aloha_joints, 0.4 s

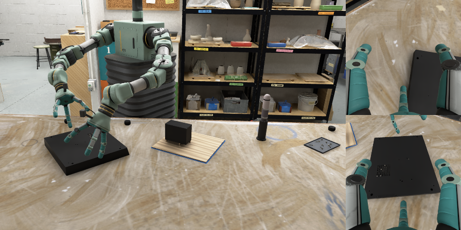R joints 71 5 -87 62 -93 40 -102, 611 179 122, 20 76 -62, 75 -52 -40, 142, tips 0 -82 147, 71 41 147, -71 41 147. L joints 67 48 -72 54 -120 48 -66, 722 479 108, 64 0 -77, 38 -87 32, 142, tips 0 82 147, 71 -41 147, -71 -41 147. Torso joints 370. Base. Camera 1211 1365 641, -69 -62 -38, -67 74 1
[1.176, 0.841, -1.263, 0.943, -2.089, 0.845, -1.153, 1.00, 0.000, 0.082, 0.147, 0.071, -0.041, 0.147, -0.071, -0.041, 0.147, 1.239, 0.091, -1.517, 1.089, -1.622, 0.690, -1.776, 1.00, 0.000, -0.082, 0.147, 0.071, 0.041, 0.147, -0.071, 0.041, 0.147, 0.370, 0.000, 0.000, 0.000]

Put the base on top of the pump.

[1.128, 0.815, -1.256, 0.917, -2.092, 0.790, -1.132, 1.00, 0.000, 0.082, 0.147, 0.071, -0.041, 0.147, -0.071, -0.041, 0.147, 1.187, 0.046, -1.502, 0.996, -1.594, 0.676, -1.866, 1.00, 0.000, -0.082, 0.147, 0.071, 0.041, 0.147, -0.071, 0.041, 0.147, 0.370, 0.000, 0.000, 0.000]
